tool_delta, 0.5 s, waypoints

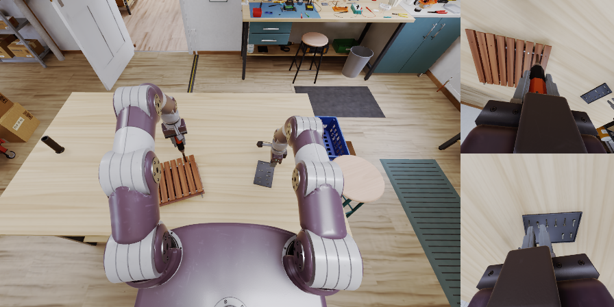R 224 879 520, 0 100 -1, -13 -1 -99, 12. L -236 727 542, 0 100 -1, 95 1 31, 31. Base. Camera 1703, 0 83 55, 100 0 0

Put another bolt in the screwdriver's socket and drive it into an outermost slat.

R482500533500500500497 L500500500500500500469 B500499500
